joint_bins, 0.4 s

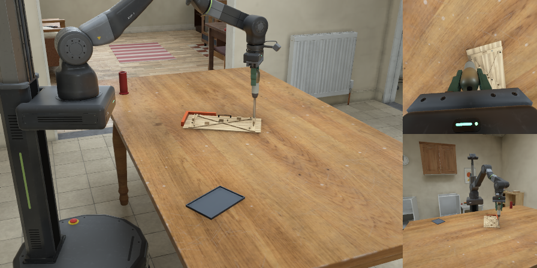R joints -21 66 47 -1 67 42, 729 184 932, 3 0 -100, -35 -94 -1, 34. Torso joints 537. Base. Camera 452 -1508 1420, 3 92 -39, 100 -3 0

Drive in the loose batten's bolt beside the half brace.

128 122 139 127 117 129 3 128 128 128 128
